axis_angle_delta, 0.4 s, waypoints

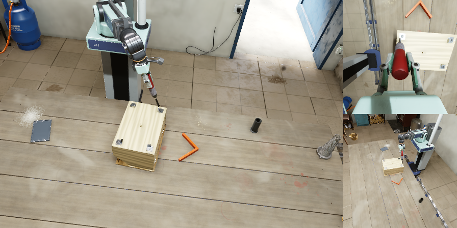R 512 304 343, -1 32 -95, 100 3 -1, 31. Base. Camera 1569 442 1339, -66 -1 -75, -10 99 8

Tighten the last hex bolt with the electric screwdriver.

position: -0.1 -0.2 -0.4; rotation: 0.72 0.66 -0.22 0.1; gripper: 2.1
base: 0.0 0.0 0.0
